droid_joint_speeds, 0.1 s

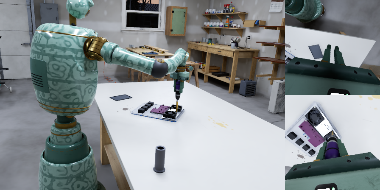R joints 64 62 -49 86 116 -123 -117, 501 -454 174, 0 0 -100, -7 -100 0, 32. L joints 88 62 -71 123 136 -126 70, 411 272 251, 0 0 -100, 56 83 0, 13. Torso joints 305. Base. Camera -716 -1222 557, 73 63 -28, 66 -75 4

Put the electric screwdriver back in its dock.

[0.31, 0.00, -0.03, -0.15, 0.33, -0.39, -0.06, 1.00, 0.00, -0.03, -0.01, -0.03, 0.00, -0.01, 0.00, 0.88, 0.001, 0.000, 0.000, 0.00]
